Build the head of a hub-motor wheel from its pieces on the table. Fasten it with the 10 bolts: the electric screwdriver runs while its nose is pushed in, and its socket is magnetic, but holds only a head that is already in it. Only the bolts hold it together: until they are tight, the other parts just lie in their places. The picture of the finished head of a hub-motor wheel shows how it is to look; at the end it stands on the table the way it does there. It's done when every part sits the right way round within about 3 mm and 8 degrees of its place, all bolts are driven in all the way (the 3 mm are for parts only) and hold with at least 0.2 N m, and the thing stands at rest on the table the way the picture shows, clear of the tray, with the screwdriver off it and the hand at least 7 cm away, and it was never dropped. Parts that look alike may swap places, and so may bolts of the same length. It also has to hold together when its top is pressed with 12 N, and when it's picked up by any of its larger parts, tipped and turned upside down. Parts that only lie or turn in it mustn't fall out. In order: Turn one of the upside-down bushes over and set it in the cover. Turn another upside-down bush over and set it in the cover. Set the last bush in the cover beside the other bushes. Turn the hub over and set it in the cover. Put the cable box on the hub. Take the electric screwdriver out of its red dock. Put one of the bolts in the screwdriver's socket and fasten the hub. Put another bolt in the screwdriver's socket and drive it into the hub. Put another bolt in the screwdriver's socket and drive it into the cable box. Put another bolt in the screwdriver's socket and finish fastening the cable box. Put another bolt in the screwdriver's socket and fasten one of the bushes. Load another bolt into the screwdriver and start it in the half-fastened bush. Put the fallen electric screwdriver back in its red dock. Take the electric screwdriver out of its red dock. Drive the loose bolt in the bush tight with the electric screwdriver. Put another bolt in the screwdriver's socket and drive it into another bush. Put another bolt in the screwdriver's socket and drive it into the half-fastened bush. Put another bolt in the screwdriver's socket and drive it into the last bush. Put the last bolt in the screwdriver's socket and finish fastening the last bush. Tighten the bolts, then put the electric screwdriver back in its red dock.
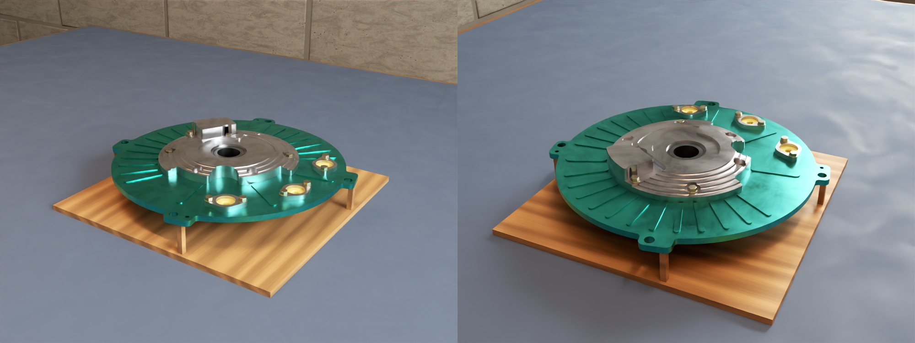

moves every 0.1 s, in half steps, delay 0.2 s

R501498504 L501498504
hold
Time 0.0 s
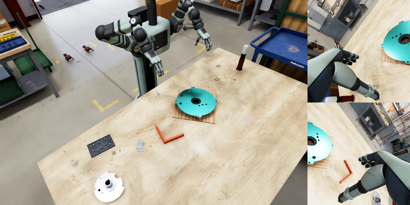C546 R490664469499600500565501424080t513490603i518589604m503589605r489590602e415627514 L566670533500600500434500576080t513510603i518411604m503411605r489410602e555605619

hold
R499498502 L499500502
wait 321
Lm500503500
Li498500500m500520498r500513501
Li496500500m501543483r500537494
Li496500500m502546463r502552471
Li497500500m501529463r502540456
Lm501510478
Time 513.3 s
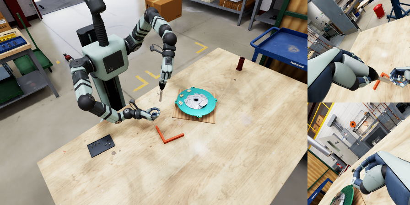C546 R493713437590484542542500409000t515534590i516544592m505537554r491535548e394681429 L499660440481598490497509600027t513481604i520441605m505442605r492464547e486616540

Ri501495496
Rt500503499i501494496
Rt500504498
Rt500505498i501493495r500500499 Li497516495
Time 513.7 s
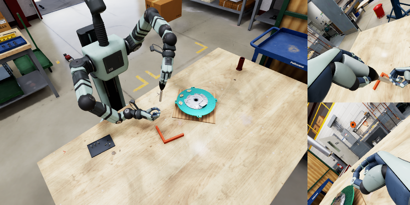C546 R492713437589484542543501410000t516534590i516544592m505537557r491534551e394681429 L499660440481598491497509600027t513481604i520441605m505442605r492464547e486616540

Rm500500499
Rt501506497i501492494r500501499
Rt502507496i498492494r500501499
Rt503508496m500500499
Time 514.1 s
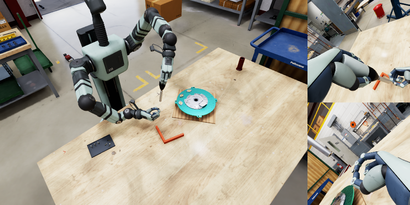C546 R492713437589484542543501410000t514534591i520543591m506537556r491535550e394681429 L499660440481598491497509600027t513481604i519441605m505442605r492464547e486616540

Rt502509496i502491493m500500498r500500499
Rt502510495
Ri503490492r500501499 Lt502470489
Ri503489492m500500499r500501499
Rr500501499
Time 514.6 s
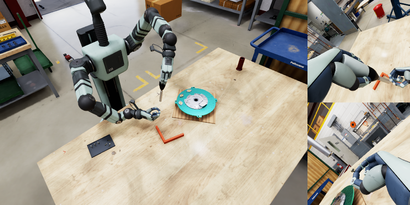C546 R492713437589484542543501410000t515533591i516544592m506537554r491535549e394681429 L499660440481598491497509600027t513481604i519441605m505442605r492464547e486616540

Rr500500499
hold
Rm500501499
hold
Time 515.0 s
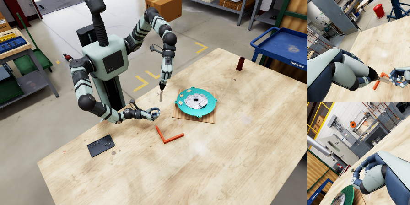C546 R492713437589484542543501410000t515533591i516544592m506538553r491536547e394681429 L499660440481598490497509600027t512481604i519441605m505441605r492464547e486616540

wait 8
L499500504
L499506502497502501500t504470489
L501512503
Rt501510495 L501518503497504503500
L501526503496504505500
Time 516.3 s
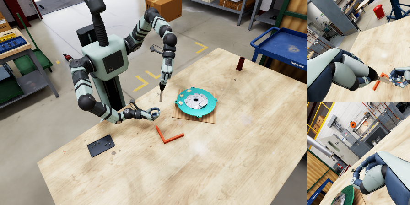C546 R492713437589484542543501410000t515533591i516544592m506538553r491536547e394681429 L499661440480597490498510599027t512481604i519441605m505442605r492464547e487617540

L504530501496504505500
L504526501496506505500
L504522501497504503500
R499498504 L501514503497502501500
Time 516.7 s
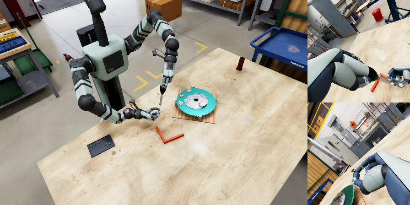C546 R492713437589484542543501410000t515533591i516544592m506538553r491536547e394681429 L500668440476596488502513599027t512481604i519441605m505442605r492464547e491620540

L499508504497502501500
L499502504i499515495
Ri503489491
hold
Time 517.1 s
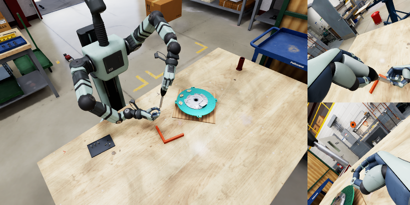C546 R493713437589484542543501410000t515533591i516544592m506538553r491536547e394681429 L500671440475596487503514599027t512481604i519441605m505442605r492464547e493621540

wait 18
Li498515496
hold
hold
hold
